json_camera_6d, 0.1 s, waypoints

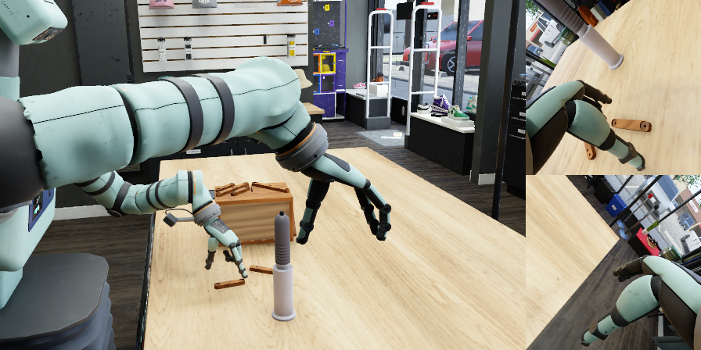R 99 74 646, 3 96 26, 98 -7 16, 81, tips 13 -10 103, 18 89 104, 3 89 105. L -81 211 1132, 2 96 26, -87 -11 47, 59, tips 12 10 103, 13 -87 104, 5 -37 62. Base. Camera 543, -3 -96 -27
{"right": {"position": [0.099, 0.074, 0.646], "rotation": [-0.176, -0.256, 0.951, 0.984, -0.073, 0.162], "gripper": 0.081, "thumb": [0.013, -0.010, 0.103], "index": [0.018, 0.089, 0.104], "middle": [0.003, 0.089, 0.105]}, "left": {"position": [-0.081, 0.211, 1.132], "rotation": [-0.484, 0.243, -0.840, -0.875, -0.108, 0.473], "gripper": 0.059, "thumb": [0.012, 0.010, 0.103], "index": [0.013, -0.087, 0.104], "middle": [0.005, -0.037, 0.062]}, "base": [0.000, 0.000, 0.000]}

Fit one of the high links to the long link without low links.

{"right": {"position": [0.099, 0.074, 0.645], "rotation": [-0.176, -0.257, 0.950, 0.984, -0.076, 0.161], "gripper": 0.081, "thumb": [0.013, -0.010, 0.103], "index": [0.018, 0.089, 0.104], "middle": [0.003, 0.089, 0.105]}, "left": {"position": [-0.081, 0.210, 1.133], "rotation": [-0.407, 0.252, -0.878, -0.913, -0.086, 0.398], "gripper": 0.058, "thumb": [0.012, 0.010, 0.104], "index": [0.013, -0.088, 0.105], "middle": [0.005, -0.037, 0.062]}, "base": [0.000, -0.001, 0.000]}
